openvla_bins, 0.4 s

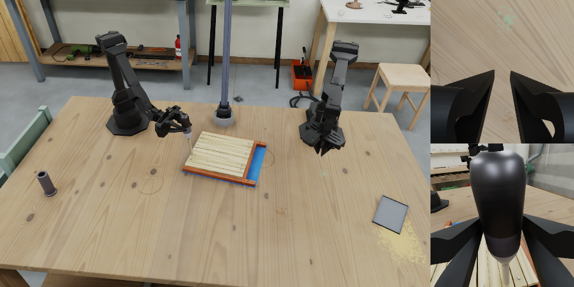R -115 -66 1318, 87 42 -27, -48 58 -65, 36. L 398 37 1246, 0 76 65, 61 52 -60, 17. Camera 1005, 0 -75 -66

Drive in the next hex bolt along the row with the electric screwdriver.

129 129 128 128 130 129 123 128 128 128 128 128 128 64
